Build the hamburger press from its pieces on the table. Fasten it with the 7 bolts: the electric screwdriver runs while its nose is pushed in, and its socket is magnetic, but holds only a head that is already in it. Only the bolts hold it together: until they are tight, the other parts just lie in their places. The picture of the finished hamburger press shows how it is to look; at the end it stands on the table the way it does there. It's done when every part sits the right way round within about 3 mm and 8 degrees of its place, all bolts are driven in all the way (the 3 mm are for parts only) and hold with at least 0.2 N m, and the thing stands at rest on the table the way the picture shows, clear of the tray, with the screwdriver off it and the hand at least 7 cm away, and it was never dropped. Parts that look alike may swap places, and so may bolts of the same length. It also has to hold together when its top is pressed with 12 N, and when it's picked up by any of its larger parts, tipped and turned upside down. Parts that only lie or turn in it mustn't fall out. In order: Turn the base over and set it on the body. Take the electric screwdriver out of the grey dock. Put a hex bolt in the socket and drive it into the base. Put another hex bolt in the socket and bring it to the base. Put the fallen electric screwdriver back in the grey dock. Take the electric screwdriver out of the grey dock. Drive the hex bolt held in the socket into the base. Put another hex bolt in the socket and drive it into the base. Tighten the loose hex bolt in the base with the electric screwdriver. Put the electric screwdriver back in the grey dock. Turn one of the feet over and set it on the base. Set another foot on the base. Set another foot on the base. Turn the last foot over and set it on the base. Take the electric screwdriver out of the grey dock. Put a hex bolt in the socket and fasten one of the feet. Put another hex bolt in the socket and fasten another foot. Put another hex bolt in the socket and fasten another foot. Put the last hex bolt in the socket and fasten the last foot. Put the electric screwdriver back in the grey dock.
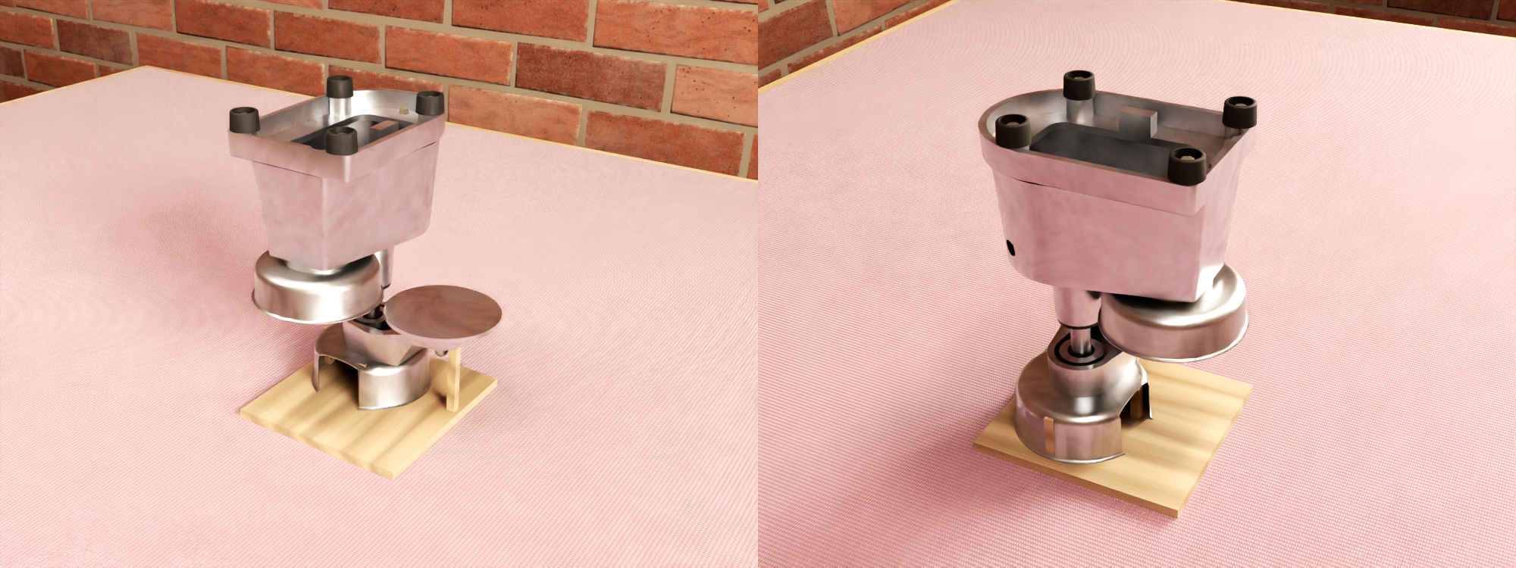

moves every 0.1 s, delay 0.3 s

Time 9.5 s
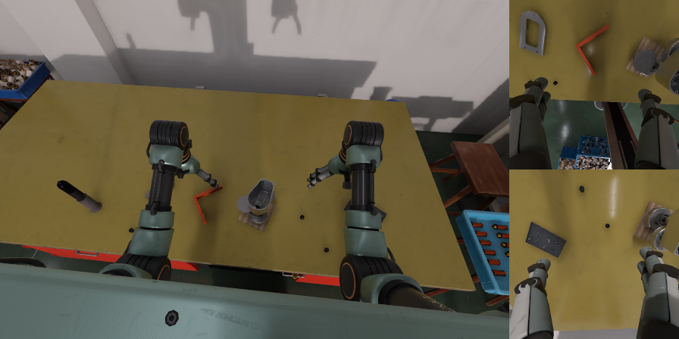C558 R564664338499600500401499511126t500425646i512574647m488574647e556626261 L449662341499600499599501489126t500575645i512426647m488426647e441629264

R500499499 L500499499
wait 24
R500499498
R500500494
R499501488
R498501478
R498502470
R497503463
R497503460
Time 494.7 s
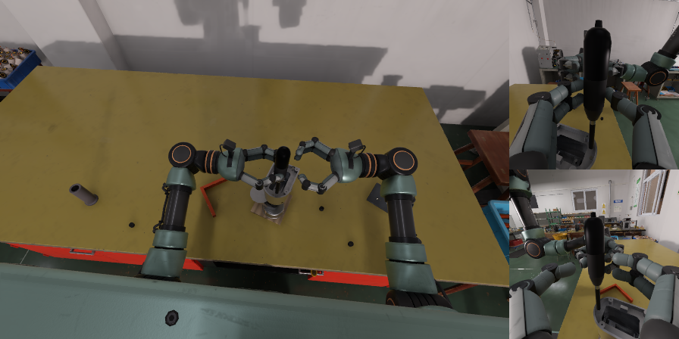C558 R524614323400499501501500600048t500467630i512532631m488532631e578629245 L514618325599499487487501401026t500522645i512479646m488479646e450631254

hold
R487498501 Li500518494
hold
hold
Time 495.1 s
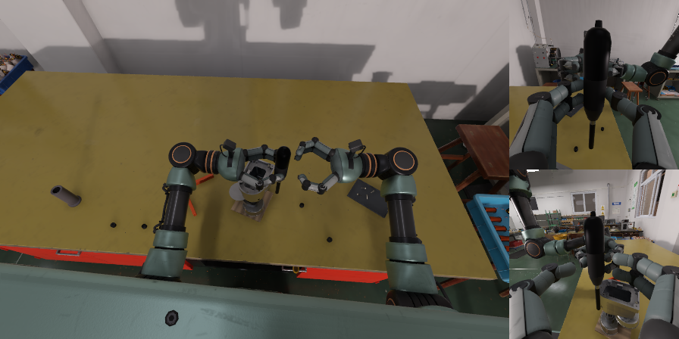C558 R522615323400498501501500600048t500467630i512532631m488532631e571629246 L511618325599500487487501401026t500522645i512479646m488479646e443631255

hold
hold
hold
hold
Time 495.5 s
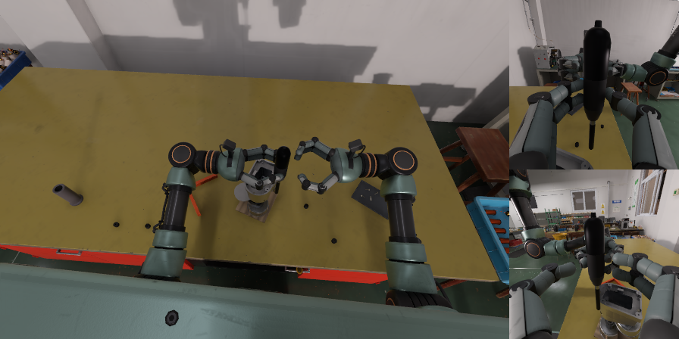C558 R524615323400499501501500600048t500467630i512532631m488532631e576629245 L513618325599499487487501401026t500522645i512479646m488479646e449631254

hold
hold
hold
hold
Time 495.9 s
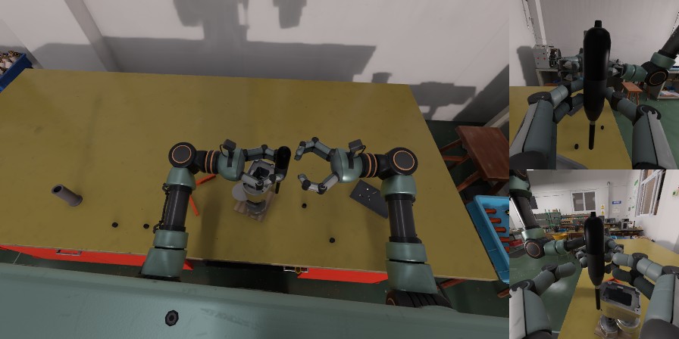C558 R524615323400499501501500600048t500467630i512532631m488532631e576629245 L513618325599499487487501401026t500522645i512479646m488479646e449631254

hold
hold
hold
hold
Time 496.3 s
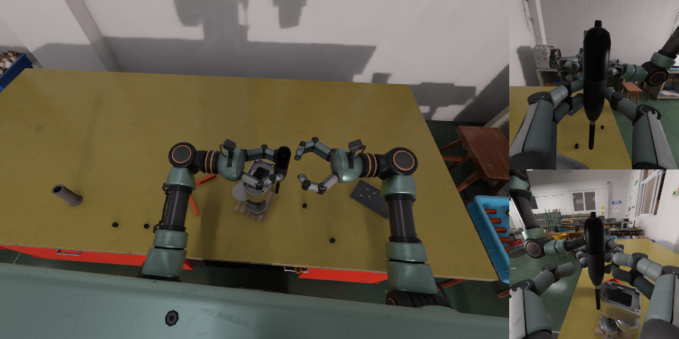C558 R523615323400499501501500600048t500467630i512532631m488532631e575629246 L513618325599499487487501401026t500522645i512479646m488479646e448631254

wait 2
R500500499i500499500 L499499497
R502501499499501499500t500504500i500496499m500497499 L497501493
R505503500497503499500t500508498i500493498m500493498 L495505487
R508507500495506498500t500513495i500489496m500489496 L492508480500499500500m500519493
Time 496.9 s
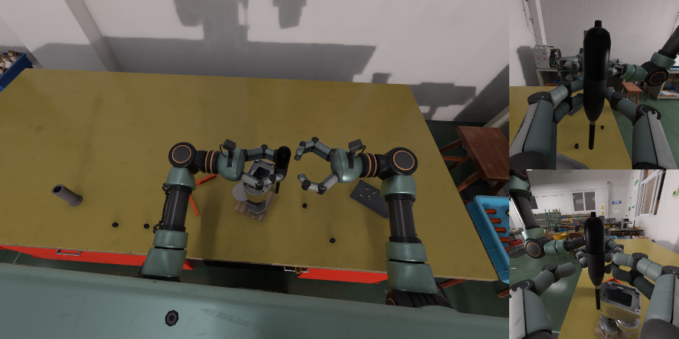C558 R523615323400499501501500600048t500467630i512532631m488532631e575629245 L513618325599499487487501401026t500522645i512479646m488479646e448631254

R511510500492508498500t500512495i500489497m500489497 L489510474
R517514500489511497500t500511496i500490497m500490497 L486513469500498499500
R523519501485515495500t500505499i500494499m500494499 L485514469
R528525502481519494500t500506499i500494499m500493499 L485513471
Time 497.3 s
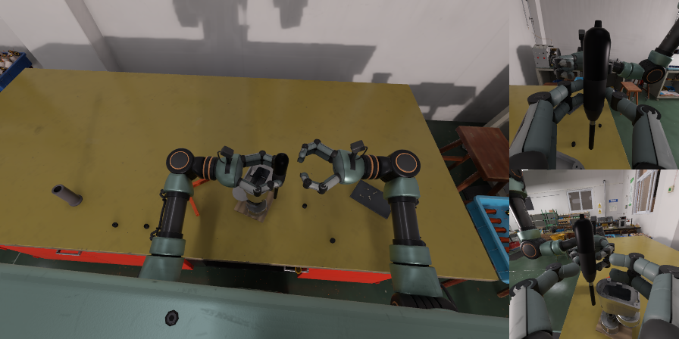C558 R526617324400501506506505600030t500477627i512524628m488524628e579628241 L511621319599500488488501401026t500522645i512479646m488479646e445632246

R532529503479522493500t500506499i500493499m500493499 L488510476500499500500
R535531503478523493500t500507498i500493499m500493499 L492507483
R536532504477524493500t500507498i500493499m500493499 L496503490
R536533504476525492500t500507499i500493499m500494499 L498501495
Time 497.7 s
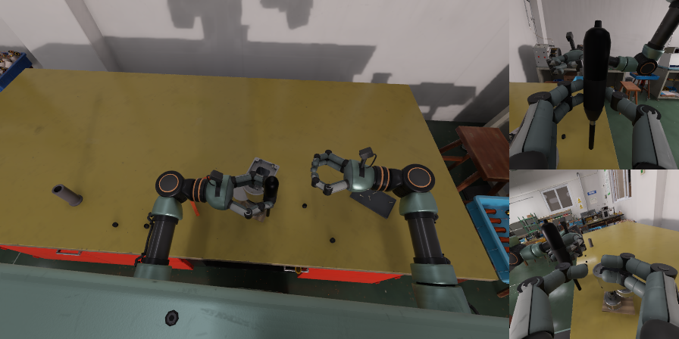C558 R536626326404512527529527592013t500485624i512515626m488515626e591625230 L505627308599499490490501401026t500522645i512479646m488479646e438632234

R535533505476525492500t500506500i500494500m500494500
R534532505476524492500t500505500i500494500m500494500 L499499499
R534532506476524493500
R534531505476524492500t500493506i500505505m500504505
